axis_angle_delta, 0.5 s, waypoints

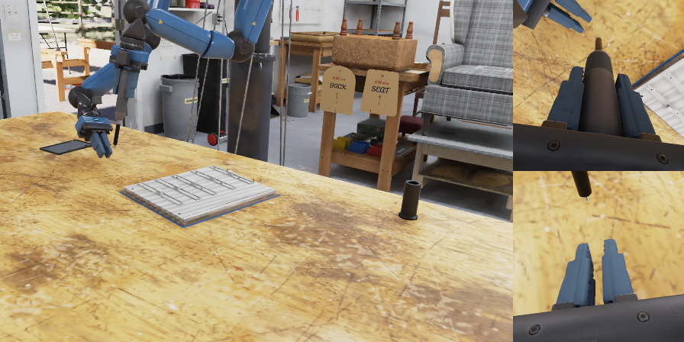R 508 -90 808, 24 76 -60, 97 -15 20, 14. L 482 -25 996, 17 -10 -98, -32 93 -15, 31. Base. Camera 1426 1058 1244, -79 -52 -32, -56 83 5

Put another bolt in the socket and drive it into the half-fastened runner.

right position: -4.8 -14.9 1.4; rotation: -0.98 0.18 0.04 34.2; gripper: 1.2
left position: 3.3 16.6 -1.4; rotation: 0.39 0.49 -0.78 10.3; gripper: 0.0
base: 0.0 0.0 0.0
